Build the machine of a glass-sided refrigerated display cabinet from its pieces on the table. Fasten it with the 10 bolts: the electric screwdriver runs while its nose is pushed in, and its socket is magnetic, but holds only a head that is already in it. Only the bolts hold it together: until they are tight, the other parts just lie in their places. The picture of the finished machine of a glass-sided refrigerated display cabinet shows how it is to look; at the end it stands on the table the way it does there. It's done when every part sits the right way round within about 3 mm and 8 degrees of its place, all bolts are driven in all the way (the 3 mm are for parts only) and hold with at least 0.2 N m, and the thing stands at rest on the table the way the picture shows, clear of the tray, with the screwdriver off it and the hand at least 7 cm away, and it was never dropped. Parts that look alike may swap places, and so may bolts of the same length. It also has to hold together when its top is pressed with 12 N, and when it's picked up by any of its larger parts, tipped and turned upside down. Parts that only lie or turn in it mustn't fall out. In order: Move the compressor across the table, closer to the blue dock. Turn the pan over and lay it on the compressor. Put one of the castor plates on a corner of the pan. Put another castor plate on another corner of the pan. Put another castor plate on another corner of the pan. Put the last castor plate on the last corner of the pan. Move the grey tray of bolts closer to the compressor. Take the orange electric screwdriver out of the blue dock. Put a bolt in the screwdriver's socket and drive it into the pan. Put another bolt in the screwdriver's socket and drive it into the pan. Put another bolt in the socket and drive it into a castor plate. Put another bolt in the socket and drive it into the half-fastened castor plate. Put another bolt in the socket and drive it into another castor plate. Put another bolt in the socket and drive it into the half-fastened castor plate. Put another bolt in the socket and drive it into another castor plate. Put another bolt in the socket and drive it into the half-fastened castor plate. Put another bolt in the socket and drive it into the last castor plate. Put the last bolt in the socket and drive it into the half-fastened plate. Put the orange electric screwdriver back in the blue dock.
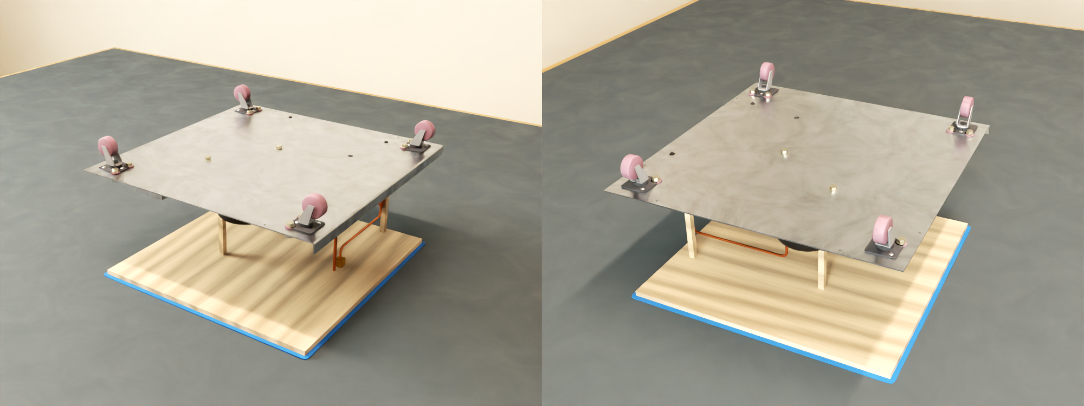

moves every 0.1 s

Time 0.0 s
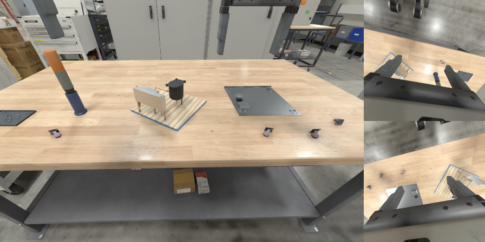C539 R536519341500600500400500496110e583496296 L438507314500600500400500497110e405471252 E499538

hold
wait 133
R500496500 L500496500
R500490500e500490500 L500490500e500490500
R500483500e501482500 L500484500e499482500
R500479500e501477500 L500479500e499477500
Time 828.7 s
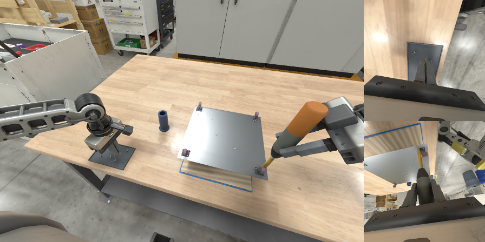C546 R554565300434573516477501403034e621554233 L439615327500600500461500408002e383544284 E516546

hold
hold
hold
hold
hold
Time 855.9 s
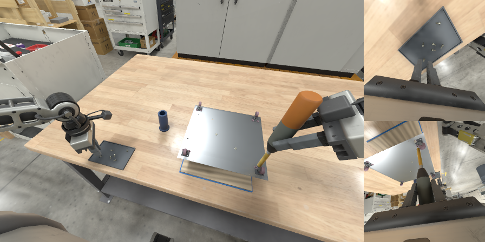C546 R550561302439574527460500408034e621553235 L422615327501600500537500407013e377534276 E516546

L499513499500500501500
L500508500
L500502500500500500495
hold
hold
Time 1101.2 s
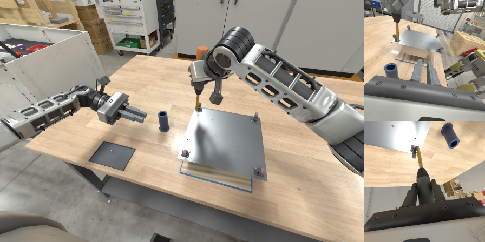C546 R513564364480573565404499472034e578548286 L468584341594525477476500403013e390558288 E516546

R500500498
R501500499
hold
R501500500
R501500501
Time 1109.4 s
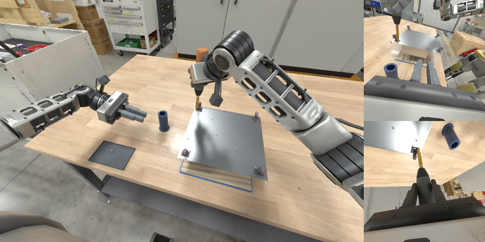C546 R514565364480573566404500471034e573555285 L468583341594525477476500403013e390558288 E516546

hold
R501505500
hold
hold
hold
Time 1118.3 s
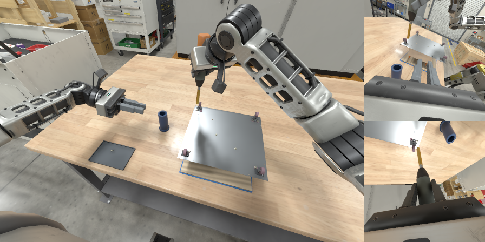C546 R514556364480574565404499471034e572550287 L468578346597521488490489401013e388556286 E516546

L499486513488486498500
L499486513489486498500
L498487513489486499500
L498488513488486499500
L498489512488485498500
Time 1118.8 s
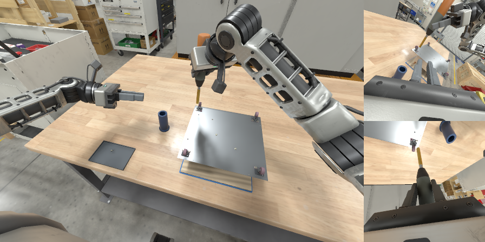C546 R514556364480574565404499471034e572550287 L467571353598518509515467407013e384550283 E516546

L497491511489485498500
L497492510489486498500
L497493509488486498500
L496494509488486499500
L496494508489486499500
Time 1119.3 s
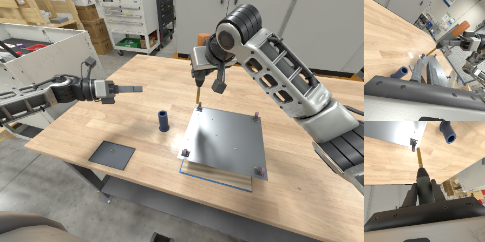C546 R514556364480574565404499471034e572550287 L465566359592520534539445426013e380543279 E516546

L496495508489486498500
L495496507488486498500
L495497506488486498500
L495497505489486499500
L495498505489486499500
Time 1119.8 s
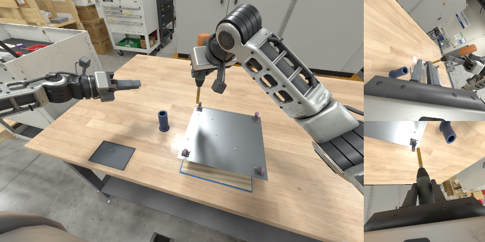C546 R514556364480574565404499471034e572550287 L463565363581527552554430453013e377535277 E516546

L495499505489487499500
L496500503490489499500
L496500502492490499500
L496501501493491498500
L496501501493492498500
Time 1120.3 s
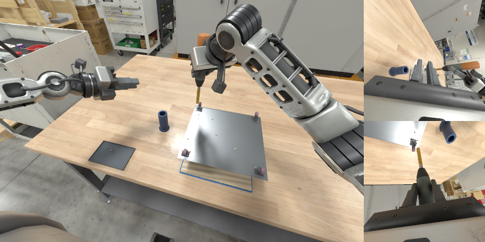C546 R514556364480574565404499471034e572550287 L460565365570534562559423476013e377530276 E516546

L496501501493492499500
L496502501493492499500
L495503501492490499500
L494504501490488499500
L493504501489486498500
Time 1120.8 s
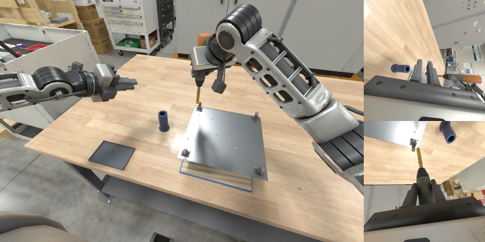C546 R514556364480574565404499471034e572550287 L458566365559544568560420500013e376529276 E516546

L492505500488485498500
L492505499488486498500
L493507498488486498500
L493508497488486499500
L492508496488486499500
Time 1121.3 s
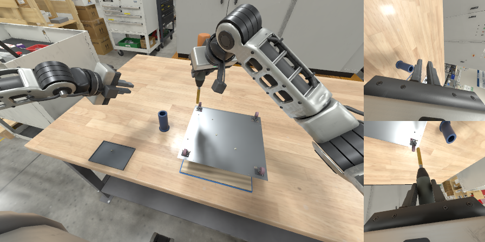C546 R514556364480574565404499471034e572550287 L453570364541558570553422533013e377530277 E516546

L492509495488486498500
L492510495488486498500
L492511494488486499500
L492511493488486499500
L492512492489486499500
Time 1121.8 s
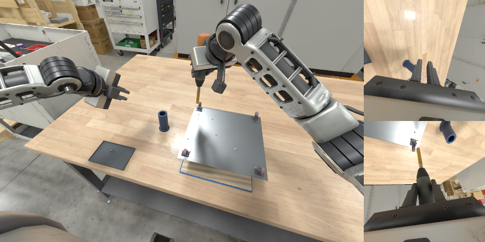C546 R514556364480574565404499471034e572550287 L449576361525572564537431562013e379533280 E516546

L492513492489486499500e503503507
L492514491488486498500
L492513491488486498500
L492515489488486499500
L491516489488486499500
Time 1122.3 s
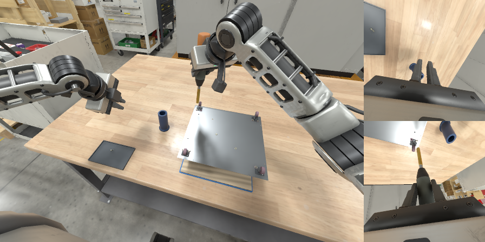C546 R514555364480574565404499471034e572550288 L444583356511585552516447583013e380535284 E516546

L491516489488486499500
L491517488488486498500
L491518487488486498500
L491518486489486499500
L491519485489486499500
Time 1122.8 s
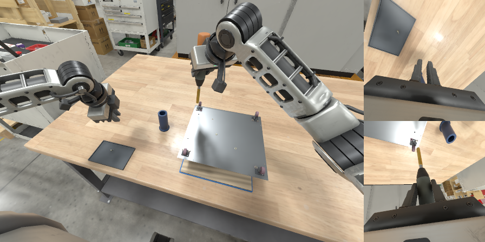C546 R514555364480574565404499471034e572550288 L439593349502594534490467594013e382537285 E516546

L492520484488486499500
L492520484488486499500
L491521484488486498500
L491522483489486498500
L491522483489487499500
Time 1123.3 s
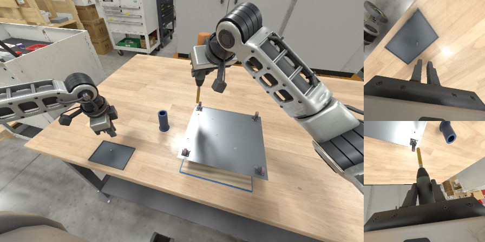C546 R514555364480574565404499471034e572550288 L435605340499599512464488593013e382539285 E516546

L492521484490489499500
L495519488493491499500
L496517491495493499500
L498516494497496499500
L499515497498498500496
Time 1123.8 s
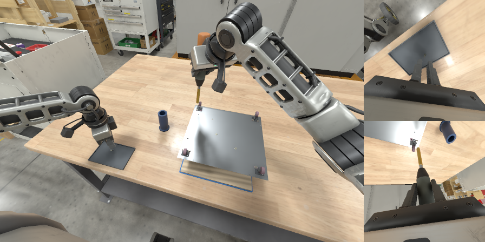C546 R514555364480574565404499471034e572550288 L432615334500600501452499588013e382541285 E516546

L500513499
L500510500
L500505499
hold
L500500500
hold
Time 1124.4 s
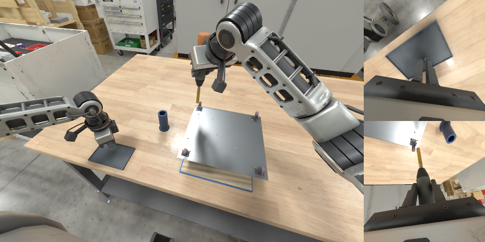C546 R514555364480574565404499471034e572550288 L432618334500600500451499587008e383543285 E516546

hold
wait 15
L500501500500501500500
L500501500500502500500
L501501499500503500500
L501502499500503500500
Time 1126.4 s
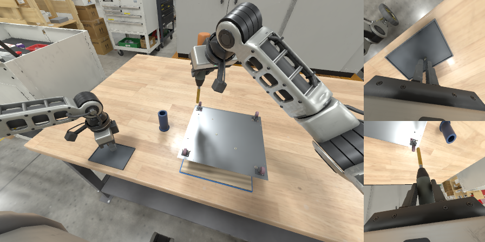C546 R514555364480574565404499471034e572550288 L432619334500600501454499589008e383543285 E516546

L500502500500502500500
L500502500500502500500
L501502500500502500500
L501503500500502500500
L500504500
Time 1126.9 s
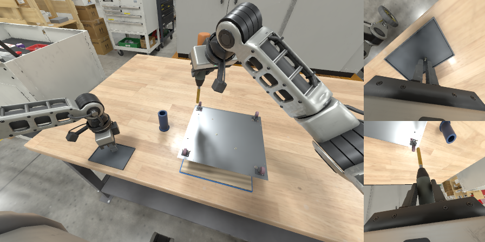C546 R514555364480574565404499471034e572550288 L433620334500600500458500591008e383544286 E516546

L500504500
L500503500
L499503500
L499504500
L500504500
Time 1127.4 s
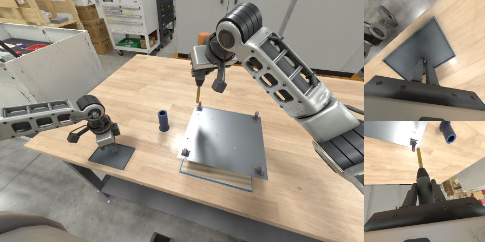C546 R514555364480574565404499471034e572550288 L432622335500600501458499591009e384545286 E516546

L500500500
hold
hold
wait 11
L500500500500500500497
hold
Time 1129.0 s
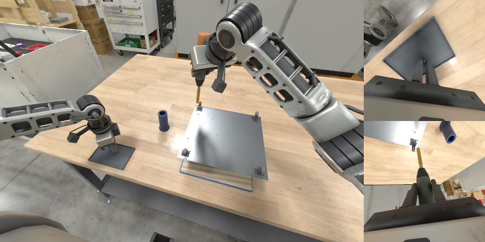C546 R514555364480574565404499471034e572550288 L433622334500600500458500591004e384545286 E516546

L500500500500500500497
hold
hold
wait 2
L500500500500500500505
hold
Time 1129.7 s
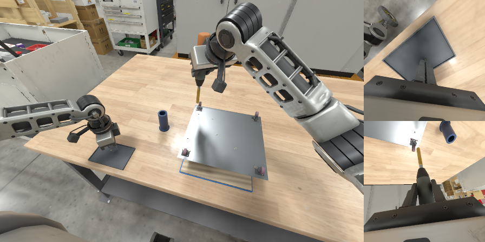C546 R514555364480574565404499471034e572550288 L433622335500600500458500591002e384545286 E516546

hold
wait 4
L500499499
L499495499
L499491500
L500488500
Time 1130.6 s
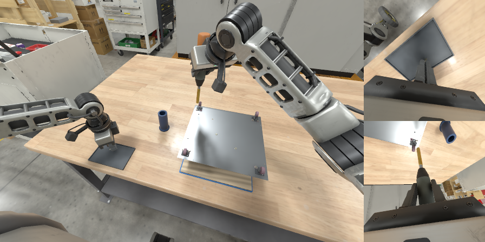C546 R514555364480574565404499471034e572550288 L432619334500600500458500591002e383544286 E516546

L501487500
L500489500
L500492500
L500496500
hold
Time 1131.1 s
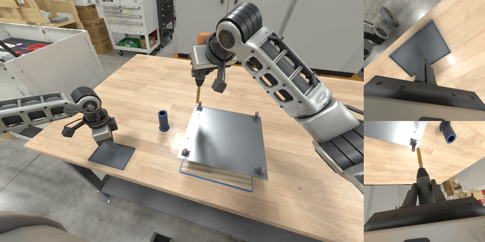C546 R514555364480574565404499471034e572550288 L432615334500600500458500591002e383542285 E516546

hold
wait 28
R500496499 L500499500500502499490
R499490499 L502499500500504499500
R494485495 L503498500500506498500
R488484489 L505498500499509497500
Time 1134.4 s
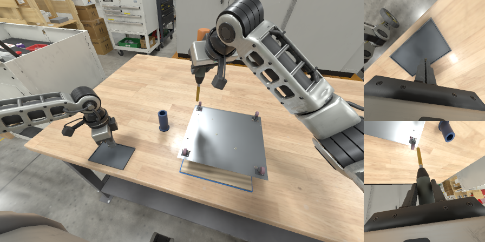C546 R513553364480574565404499471034e571548288 L433615334501600500462500592001e383542285 E516546

R479486482 L506497500499512496500
R472490475 L508497500499515496500
R475494477 L507496500500517495500
R485496487 L508496500500518495500
R493498494 L508496501499518495500
